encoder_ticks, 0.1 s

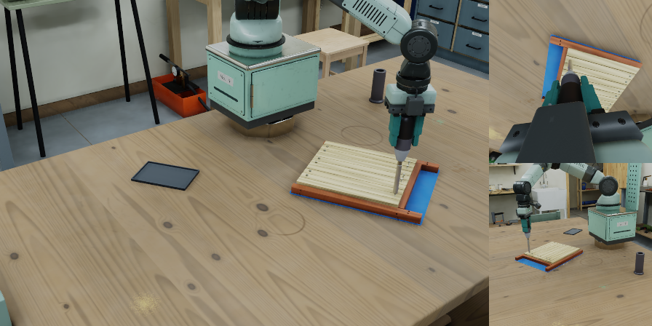R joints 32 59 55 92 125 -59 -106, 532 -14 180, -1 0 -100, -56 -83 0, 36. Camera 1258 -960 778, -71 50 -50, 58 82 0
2417,2720,2675,3096,3475,1372,839,36

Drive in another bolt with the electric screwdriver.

2415,2724,2672,3096,3472,1376,841,26
